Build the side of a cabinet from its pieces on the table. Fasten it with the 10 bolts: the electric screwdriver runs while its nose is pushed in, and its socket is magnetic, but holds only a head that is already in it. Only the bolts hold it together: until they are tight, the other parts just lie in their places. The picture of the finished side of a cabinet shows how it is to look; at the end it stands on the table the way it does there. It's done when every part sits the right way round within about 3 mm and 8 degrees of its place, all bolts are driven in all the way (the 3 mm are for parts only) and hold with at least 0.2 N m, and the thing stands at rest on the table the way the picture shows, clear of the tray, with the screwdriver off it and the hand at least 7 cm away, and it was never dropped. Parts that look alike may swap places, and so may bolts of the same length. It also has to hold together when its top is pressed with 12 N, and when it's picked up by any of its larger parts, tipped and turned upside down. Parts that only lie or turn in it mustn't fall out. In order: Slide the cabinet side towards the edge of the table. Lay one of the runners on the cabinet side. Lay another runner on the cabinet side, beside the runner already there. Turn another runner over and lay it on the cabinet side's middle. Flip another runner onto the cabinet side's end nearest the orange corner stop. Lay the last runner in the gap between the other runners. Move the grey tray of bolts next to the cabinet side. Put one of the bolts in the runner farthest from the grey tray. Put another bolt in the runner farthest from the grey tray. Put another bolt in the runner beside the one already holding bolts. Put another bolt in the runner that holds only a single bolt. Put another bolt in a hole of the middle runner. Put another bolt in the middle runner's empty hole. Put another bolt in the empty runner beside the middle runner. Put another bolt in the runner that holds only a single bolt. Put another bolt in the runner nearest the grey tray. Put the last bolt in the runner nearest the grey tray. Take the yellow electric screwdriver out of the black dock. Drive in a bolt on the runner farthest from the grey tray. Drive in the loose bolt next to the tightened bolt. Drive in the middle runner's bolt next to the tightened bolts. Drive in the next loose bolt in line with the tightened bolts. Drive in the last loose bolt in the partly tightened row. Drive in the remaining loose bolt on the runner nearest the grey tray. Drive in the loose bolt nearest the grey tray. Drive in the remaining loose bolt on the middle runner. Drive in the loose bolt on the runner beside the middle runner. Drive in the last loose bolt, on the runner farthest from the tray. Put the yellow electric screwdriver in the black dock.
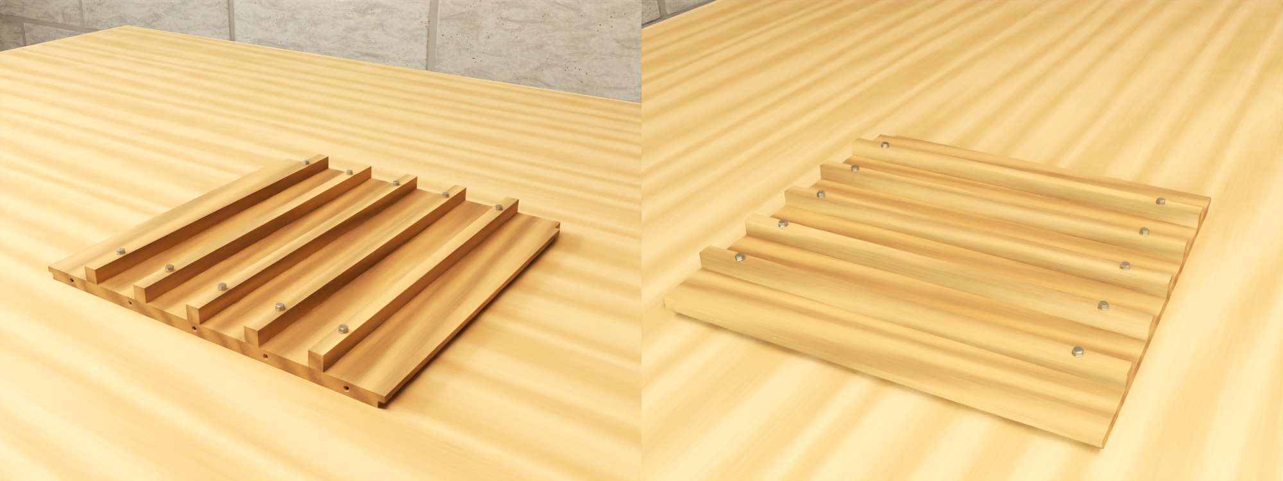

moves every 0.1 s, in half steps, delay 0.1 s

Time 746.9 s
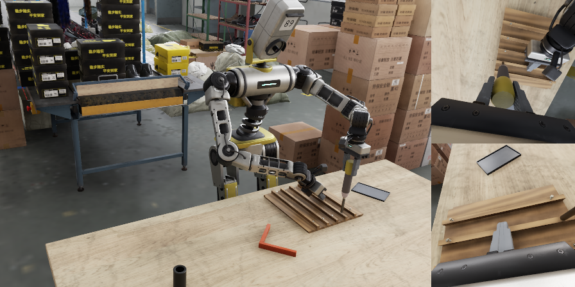C523 R626717626562571534549499413000e521666615 L638674600500600500454500589036e657634667

hold
L500514500
hold
L501514501
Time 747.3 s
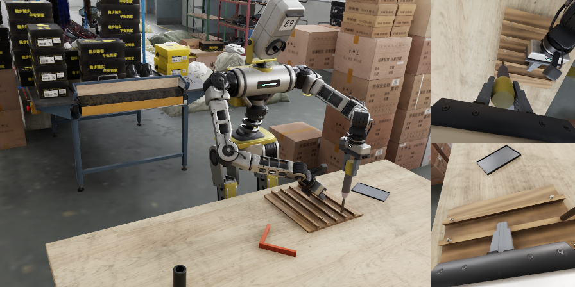C523 R626717626562571534549499413000e521666615 L638674600500600500454500589036e657634667

hold
L503514500
hold
L500516500
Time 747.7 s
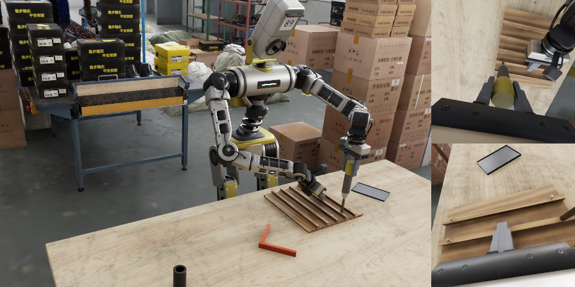C523 R626717626562571534549499413000e521666615 L638674600500600500454500589036e657634667

hold
L501514501
hold
hold
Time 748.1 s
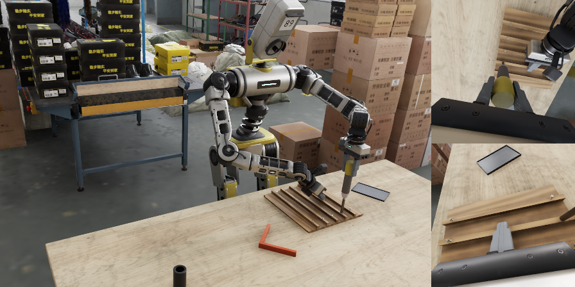C523 R626717626561571534549499413000e521666615 L638674600500600500454500589036e657634667

L501516501
hold
hold
hold
